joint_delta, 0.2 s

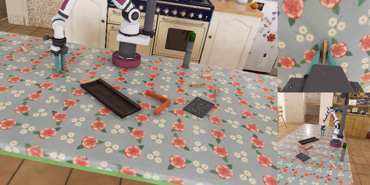R joints 51 44 106 -9 35 -128, 249 -306 13, 0 0 -100, 93 -37 0, 26. Camera 1395 191 644, -86 -6 -51, -13 98 12

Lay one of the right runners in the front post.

R500501500500499500496
